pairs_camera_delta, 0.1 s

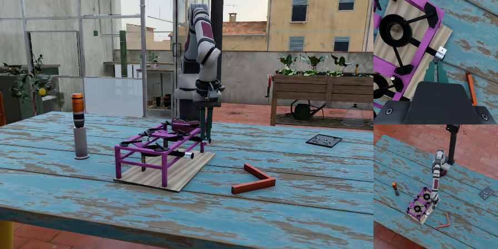R 58 32 978, -1 91 41, 100 0 3, 6. Camera 364, 1 -97 -24

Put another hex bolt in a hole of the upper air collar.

position x=-1 y=+2 z=+0 rotation rx=-0.1 ry=+0.0 rz=+0.0 grip=-6
